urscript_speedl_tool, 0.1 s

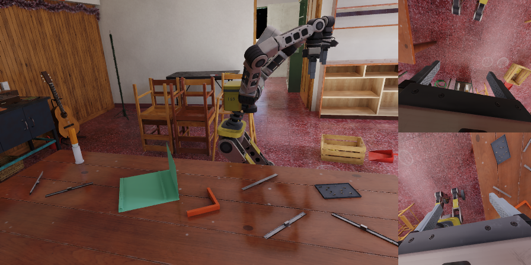R 515 214 1206, 1 100 -1, -30 -1 -95, 110. L 700 199 1503, 0 100 -1, 30 1 95, 110. Base. Camera 1417, -2 37 93, 100 6 0

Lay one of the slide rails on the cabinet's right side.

speedl(in_tool([-0.057, 0.065, 0.003, 0.03, -0.02, 0.17]), a=5) # right
rq_move(0) # right
speedl(in_tool([-0.005, -0.078, 0.003, -0.04, 0.00, 0.23]), a=5) # left
rq_move(0) # left
set_base([0.228, 0.001, -0.32])
